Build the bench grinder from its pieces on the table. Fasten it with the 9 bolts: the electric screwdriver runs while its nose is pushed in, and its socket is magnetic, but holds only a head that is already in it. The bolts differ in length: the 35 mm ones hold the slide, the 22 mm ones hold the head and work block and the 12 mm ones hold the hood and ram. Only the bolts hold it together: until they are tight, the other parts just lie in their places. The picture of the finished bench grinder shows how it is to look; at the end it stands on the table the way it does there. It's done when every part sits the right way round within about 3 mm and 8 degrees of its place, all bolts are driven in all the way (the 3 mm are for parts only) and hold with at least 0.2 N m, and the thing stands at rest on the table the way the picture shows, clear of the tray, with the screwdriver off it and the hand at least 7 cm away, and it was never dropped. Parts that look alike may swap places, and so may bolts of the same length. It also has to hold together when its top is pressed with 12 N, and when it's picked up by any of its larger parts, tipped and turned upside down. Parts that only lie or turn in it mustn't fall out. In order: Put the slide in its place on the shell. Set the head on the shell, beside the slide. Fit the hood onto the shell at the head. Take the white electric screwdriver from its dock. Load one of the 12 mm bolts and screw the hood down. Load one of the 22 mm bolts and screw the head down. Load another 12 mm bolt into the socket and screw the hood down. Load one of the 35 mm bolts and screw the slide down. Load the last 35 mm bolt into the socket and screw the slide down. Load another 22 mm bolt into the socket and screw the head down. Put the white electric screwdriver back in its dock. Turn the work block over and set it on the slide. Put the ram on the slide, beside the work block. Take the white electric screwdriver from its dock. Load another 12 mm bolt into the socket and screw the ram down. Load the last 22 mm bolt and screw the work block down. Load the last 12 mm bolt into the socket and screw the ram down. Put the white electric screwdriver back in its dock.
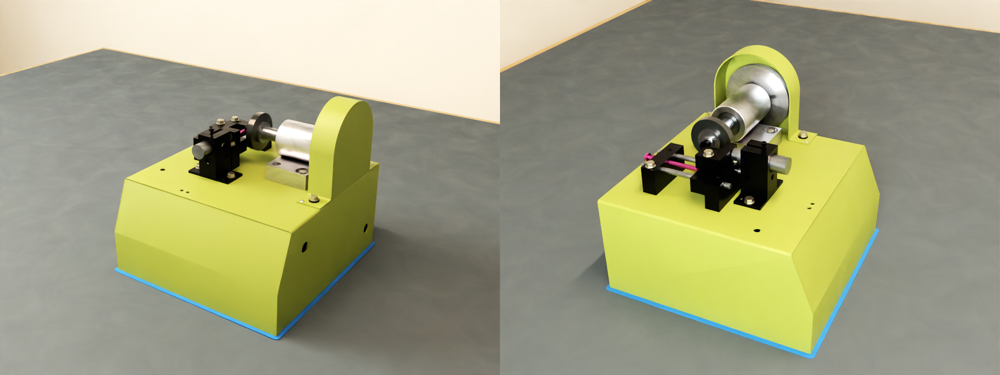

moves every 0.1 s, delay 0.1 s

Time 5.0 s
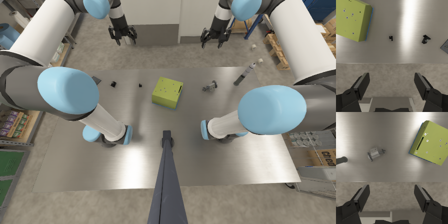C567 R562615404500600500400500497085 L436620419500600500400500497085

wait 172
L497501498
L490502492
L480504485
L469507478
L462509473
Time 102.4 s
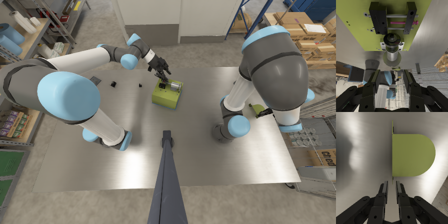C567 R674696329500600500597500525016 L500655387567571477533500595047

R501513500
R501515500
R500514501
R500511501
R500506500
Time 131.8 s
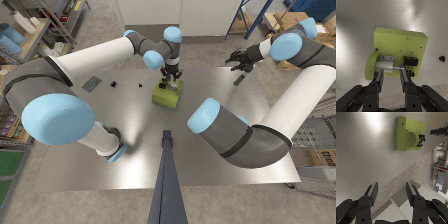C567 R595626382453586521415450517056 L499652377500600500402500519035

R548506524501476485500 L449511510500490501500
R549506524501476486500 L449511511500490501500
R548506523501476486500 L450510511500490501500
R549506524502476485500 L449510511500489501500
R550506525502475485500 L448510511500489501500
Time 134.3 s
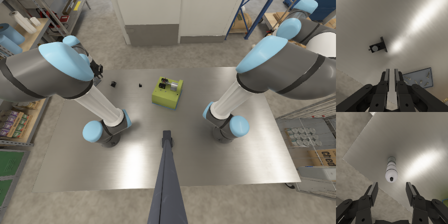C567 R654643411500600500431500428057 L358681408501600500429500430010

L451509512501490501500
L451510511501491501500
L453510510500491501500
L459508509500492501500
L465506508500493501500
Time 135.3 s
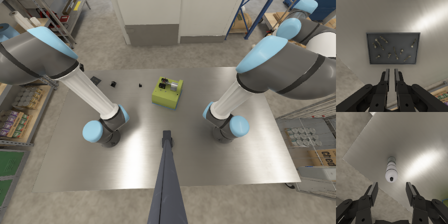C567 R654643411500600500431500428057 L320688416500600500450500414010

hold
hold
hold
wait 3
R500507500
R501516500500499500500
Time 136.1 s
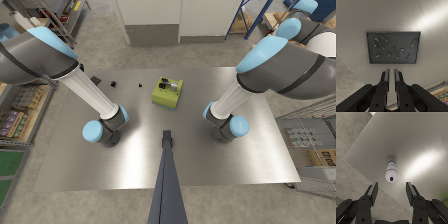C567 R654643411500600500431500428057 L320688417500600500450500414010

R501525500
R501529500
R500530500
R500528500
R500524500
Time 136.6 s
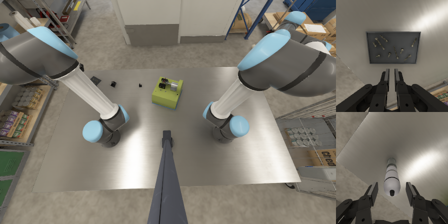C567 R654656411499600499431499427057 L320688417500600500450500414010

R500518500
R500510499
hold
hold
hold
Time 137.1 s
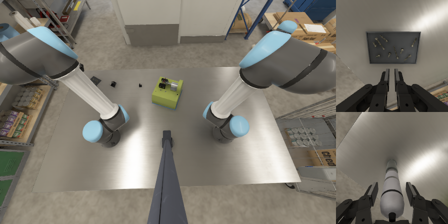C567 R654664411500600500431499427057 L320688417500600500450500414010

hold
R500500500500500500460
R500500500500500500460
R500500500500500500460
R500500500500500500490
R500500500500500500490
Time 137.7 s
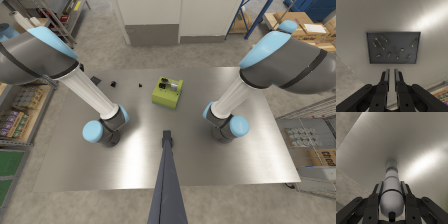C567 R654664411500600500431500427034 L320688417500600500450500414010

R500500500500500500490
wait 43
R500497500 L501502501500501500500
R500489500 L505508502500506501500
R500478500 L508515503500510501500
R500465501 L507522503500509500500
R500458501 L505525502500505500500
R500458500 L502522501500502500500
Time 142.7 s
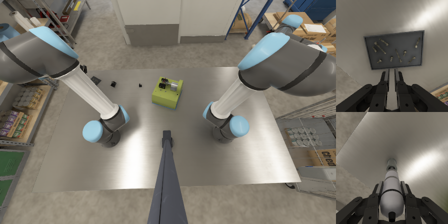C567 R654653411500600500431500427034 L322696418500600500440500420010

R500462500 L501515500
R500467500
R500474500 L500501500
R500479500
R500486501
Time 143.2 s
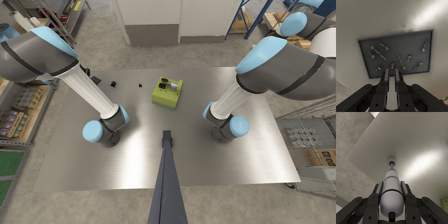C567 R654636411500600500431500427034 L323701418500600500439500421010

R500493501
hold
hold
hold
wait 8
L500502500501500499500
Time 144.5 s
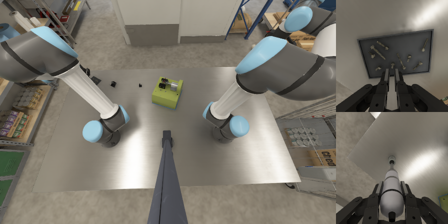C567 R654633411500600500431500427034 L323701418499600500439500421010

L499503500502500498500
L499504499
L499503500502500499500
L500504500
R500498500 L500504500
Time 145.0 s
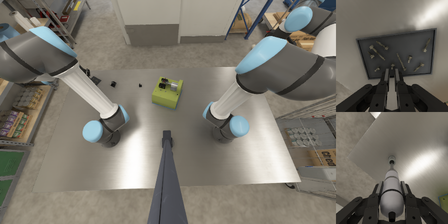C567 R654633411500600500431500427034 L322703418502600503439503421010

L500504500
L500504500
L500504500
L500504500
L500503500
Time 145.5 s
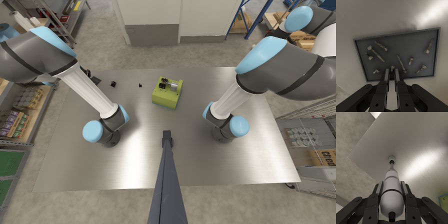C567 R654633411500600500431500427034 L322705418502600503439504421010

L500503499
L500500500
hold
hold
hold
hold
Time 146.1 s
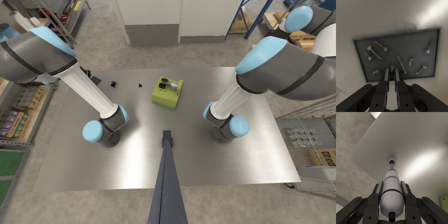C567 R654633411500600500431500427034 L322705418502600503439504421010

L500500500500500500490
hold
hold
hold
hold
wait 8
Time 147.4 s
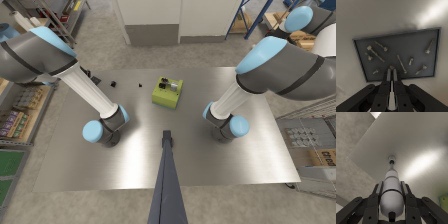C567 R654633411500600500431500427034 L322705418502600503439504421002

hold
R499498500 L500499500
R492491499500498500500 L501490500
R483483497500496500500 L504479499499500499500
R474473495500494500500 L515472496497500496500
R467467494500492500500 L529470492494501493500
R462463494500491500500 L541474489492501491500
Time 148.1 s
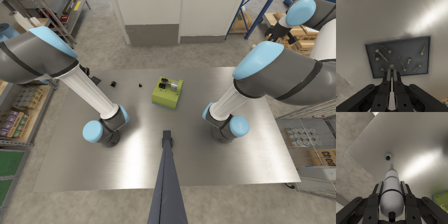C567 R645624409500600500437500423034 L327696416505600500439504421002

R460465494500490501500 L548481487490501489500
R457467493500490501500 L553485486489501488500
R456472493500490501500 L552486486489502487500
R453479492500490501500 L551487485489502487500
R449486492500490501500 L552486485489501487500
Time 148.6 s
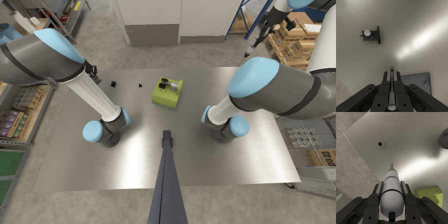C567 R619607405500600500454500411034 L357685408526594480437502422002

R449491492500490500500 L551486486489501488500
R447495492500490500500 L551486486489501487500
R446498492500491501500 L551486486489501487500
R445499492500491501500 L552486486489501487500
R446500492500490501500 L551486486489501487500
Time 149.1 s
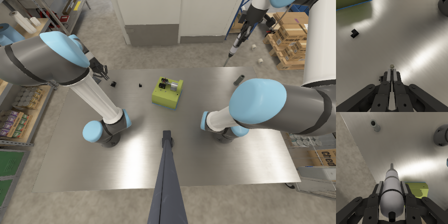C567 R590604401501600500471500404034 L384678400544581462435500424002

R446500492500490501500 L551486486489501487500
R448500492500491501500 L550486486489501487500
R447499492500491501500 L552486486489501487500
R448499492500491501500 L552486486489501487500
R448499492499491501500 L551486486489501487500
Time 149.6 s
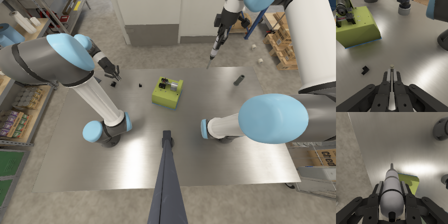C567 R564605397501600500487500401034 L410671393558563448434500425002

R447499491499490501500 L551486486489501487500
R447500491500490502500 L551486487489500488500
R447500492500491502500 L548486488490500488500
R446500492500491501500 L545487488490501489500
R447500492500491501500 L538490490491501490500
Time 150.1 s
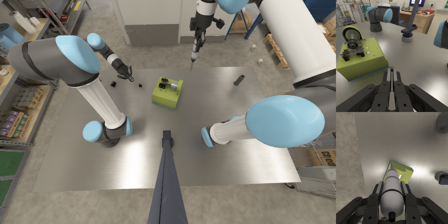C567 R535605392501600500505500400034 L437663385567539437432500427002

R448500492500490501500 L531492492493500492500
R446500492500490501500 L524494494495499494500
R445499492500491501500 L517495496496500495500
R447499493500491501500 L509498498
R447499493499491501500 L503500500
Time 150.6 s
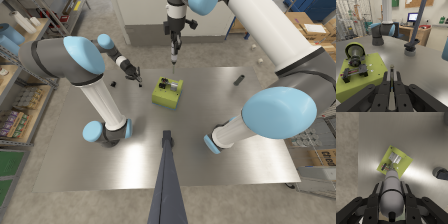C567 R505605387501600500523500403034 L451659381570524433431500428002

R447499492499491501500
R446499492500490501500
R447498493500490501500
R447497493500491501500
R451497493500491501500
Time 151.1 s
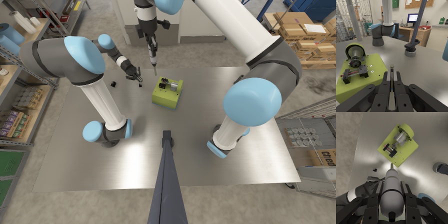C567 R476604383501600500540500408034 L451659382570524433431500428002

R455497493500492501500
R461501495499493500500
R468506495499494500500
R481510497
R491511499500499501500
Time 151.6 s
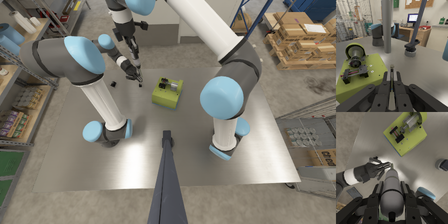C567 R455605379501600500552499415034 L451659382570524433431500428002

R497507500
hold
hold
hold
hold
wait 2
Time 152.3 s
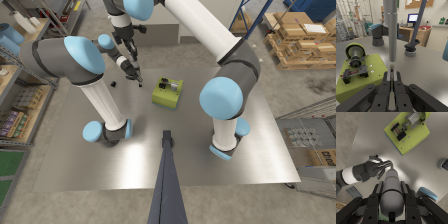C567 R454608379500600500552500415034 L451659382570524433431500428002

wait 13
R500501500
R500502500
R500503501
R500503501 L500499500
R500503501
